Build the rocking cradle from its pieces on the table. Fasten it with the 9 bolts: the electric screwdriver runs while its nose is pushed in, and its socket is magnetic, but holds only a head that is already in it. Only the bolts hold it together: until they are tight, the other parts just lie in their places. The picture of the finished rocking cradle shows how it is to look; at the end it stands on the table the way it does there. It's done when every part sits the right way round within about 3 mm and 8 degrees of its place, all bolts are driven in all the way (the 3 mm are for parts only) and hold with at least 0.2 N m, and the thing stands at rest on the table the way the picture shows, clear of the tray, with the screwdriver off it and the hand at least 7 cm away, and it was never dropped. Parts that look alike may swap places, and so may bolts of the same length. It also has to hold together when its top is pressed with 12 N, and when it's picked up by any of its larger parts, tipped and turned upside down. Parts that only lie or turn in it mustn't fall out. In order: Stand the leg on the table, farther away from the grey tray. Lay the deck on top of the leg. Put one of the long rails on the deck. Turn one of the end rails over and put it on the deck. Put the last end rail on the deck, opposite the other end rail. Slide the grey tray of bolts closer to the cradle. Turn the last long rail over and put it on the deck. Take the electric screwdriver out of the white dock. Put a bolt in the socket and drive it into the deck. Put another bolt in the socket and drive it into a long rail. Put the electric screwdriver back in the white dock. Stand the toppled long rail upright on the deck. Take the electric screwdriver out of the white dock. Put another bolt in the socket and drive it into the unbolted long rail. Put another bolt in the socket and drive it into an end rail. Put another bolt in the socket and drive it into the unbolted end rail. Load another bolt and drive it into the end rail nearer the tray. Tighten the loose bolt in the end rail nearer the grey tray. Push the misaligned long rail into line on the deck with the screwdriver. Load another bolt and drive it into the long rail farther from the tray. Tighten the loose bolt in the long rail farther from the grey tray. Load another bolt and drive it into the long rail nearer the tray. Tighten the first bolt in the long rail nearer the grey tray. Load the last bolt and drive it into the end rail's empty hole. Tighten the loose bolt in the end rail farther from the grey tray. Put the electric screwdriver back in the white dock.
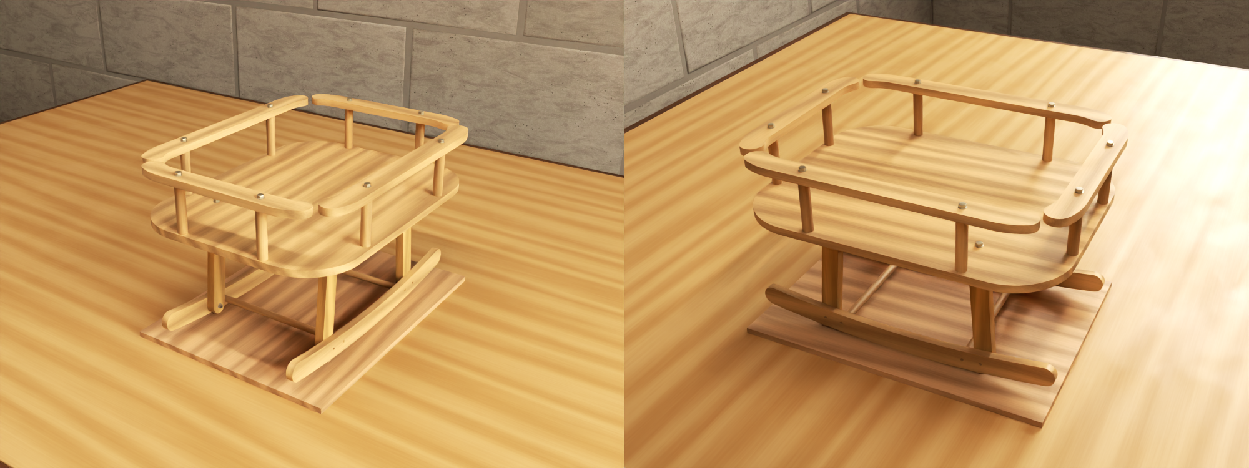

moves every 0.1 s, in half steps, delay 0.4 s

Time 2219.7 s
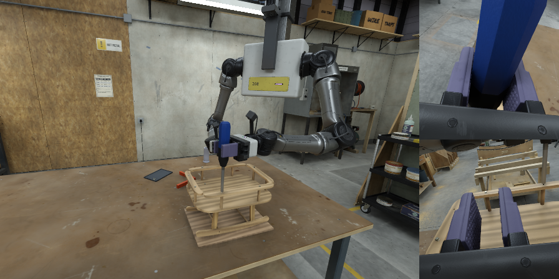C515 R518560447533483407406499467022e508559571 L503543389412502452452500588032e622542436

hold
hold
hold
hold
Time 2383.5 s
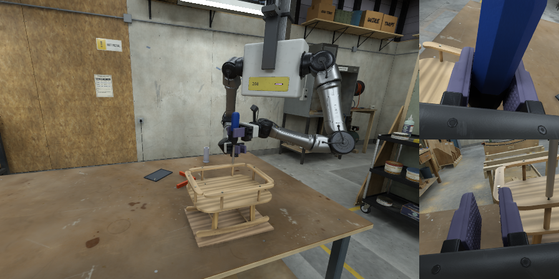C515 R538570475533483407406499466022e535554595 L520543451413502451451500587032e639554456

hold
hold
hold
hold
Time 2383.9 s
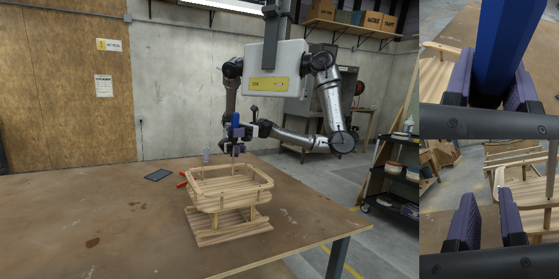C515 R538570475533483407406499466022e535554595 L520543451413502451451500587032e639554456

hold
hold
hold
hold
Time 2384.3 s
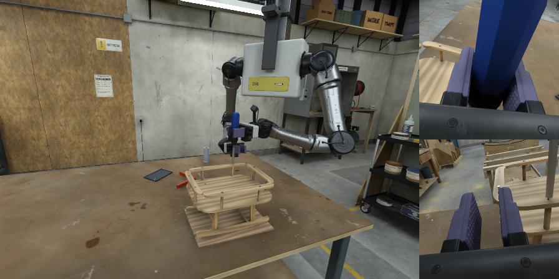C515 R538570475533483407406499466022e535554595 L520543451413502451451500587032e639554456

hold
hold
hold
hold
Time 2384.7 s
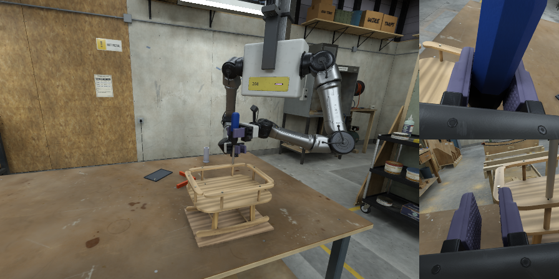C515 R538570475533483407406499466022e535554595 L520543451413502451451500587032e639554456

hold
hold
hold
hold
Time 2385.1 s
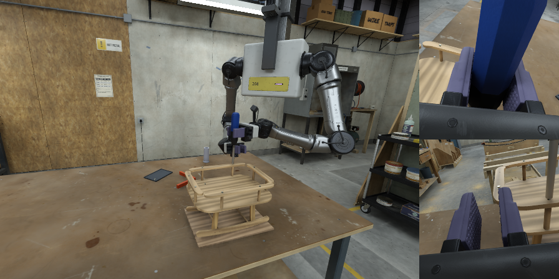C515 R538570475533483407406499466022e535554595 L520543451413502451451500587032e639554456

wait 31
L501504501
L501506501
hold
L501506501
hold
hold
hold
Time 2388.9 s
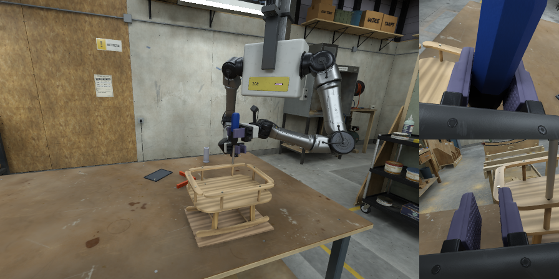C515 R538570475533483407406499466022e535554595 L520543451413501451451500587032e639554457

hold
L500506503
L501506501
hold
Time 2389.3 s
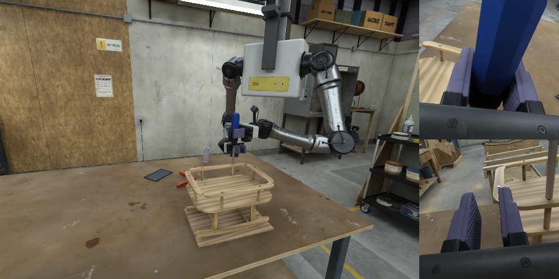C515 R538570475533483407406499466022e535554595 L520544452413501451451500587032e639554457

L500506500
L501506501
hold
hold
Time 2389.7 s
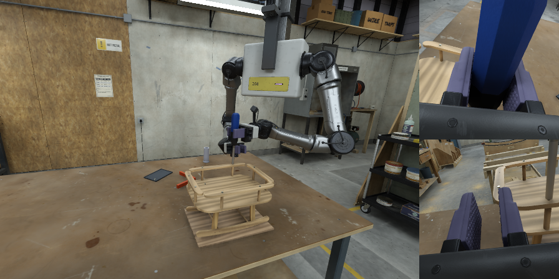C515 R538570475533483407406499466022e535554595 L520544452413501451451500587032e639554457

L501506499
hold
hold
hold
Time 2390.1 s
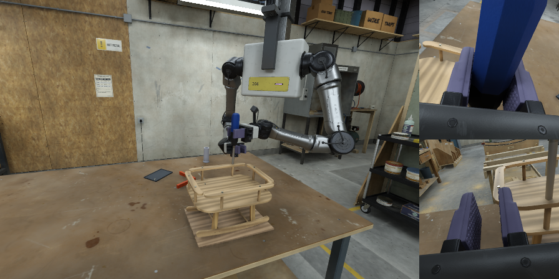C515 R538570475533483407406499466022e535554595 L520544452413501451451500587032e639555457

hold
L500506500
hold
L501506501
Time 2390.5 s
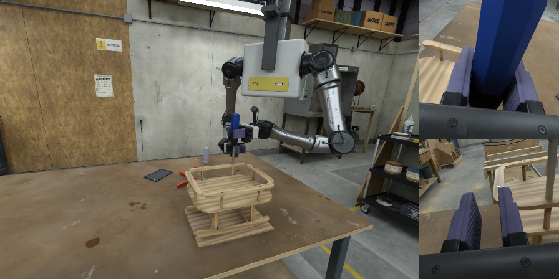C515 R538570475533483407406499466022e535554595 L520544451413501451451500587032e640554457

hold
L501506501
hold
hold
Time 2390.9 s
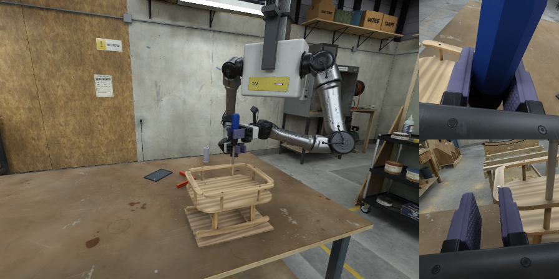C515 R538570475533483407406499466022e535554595 L520544451413501451451500587032e639554457

hold
hold
hold
L500506500
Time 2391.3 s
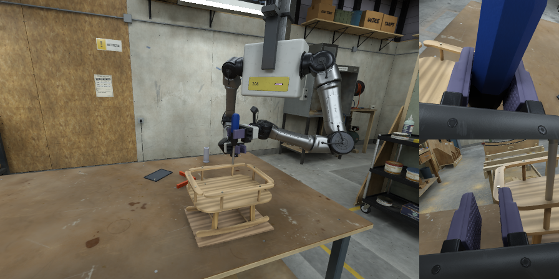C515 R538570475533483407406499466022e535554595 L520544451413501451451500587032e639555457

hold
hold
hold
hold
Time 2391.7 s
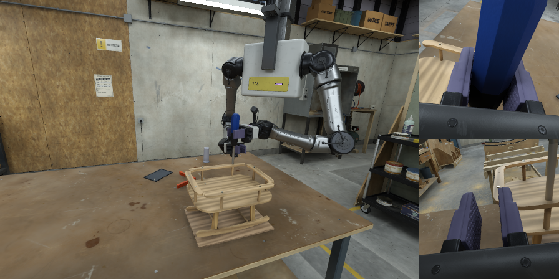C515 R538570475533483407406499466022e535554595 L520544452413501451451500587032e640555457

hold
hold
hold
hold
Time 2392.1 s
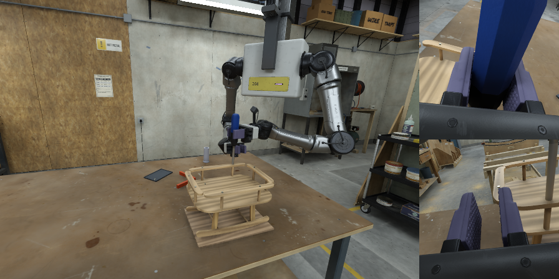C515 R538570475533483407406499466022e535554595 L520544451413501451451500587032e639555457

hold
hold
hold
hold
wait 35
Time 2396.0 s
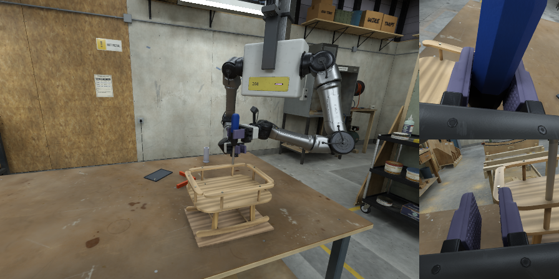C515 R538570475533483407406499466022e535554595 L520544451413501451451500587032e639555457

hold
hold
hold
hold
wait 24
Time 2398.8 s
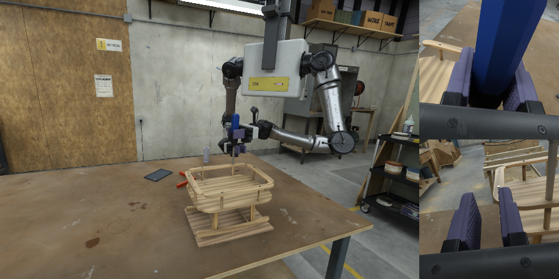C515 R538570475533483407406499466022e535554595 L520544451413501451451500587032e639555457

hold
hold
hold
hold
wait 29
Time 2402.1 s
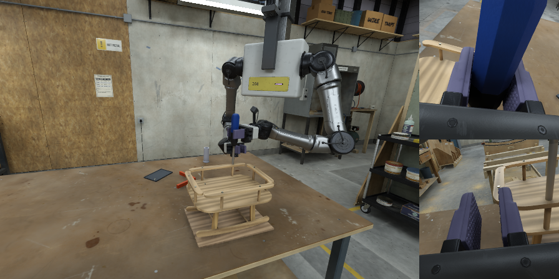C515 R538570475533483407406499466022e535554595 L520544451413501451451500587032e639555457

hold
hold
hold
hold
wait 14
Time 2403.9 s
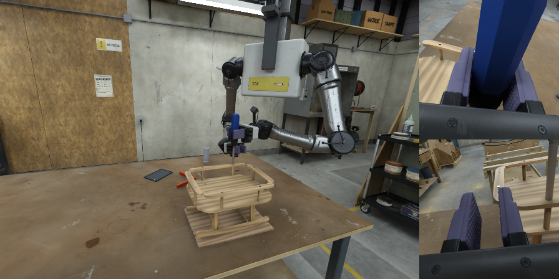C515 R538570475533483407406499466022e535554595 L520544451413501451451500587032e639555457

hold
hold
hold
hold
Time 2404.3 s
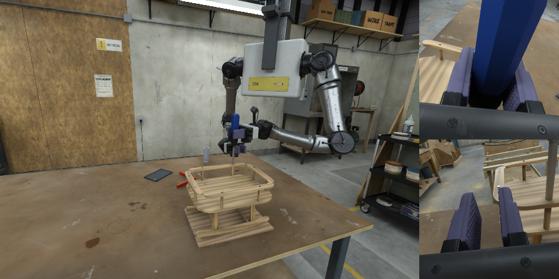C515 R538570475533483407406499466022e535554595 L520544451413501451451500587032e639555457

hold
hold
hold
hold
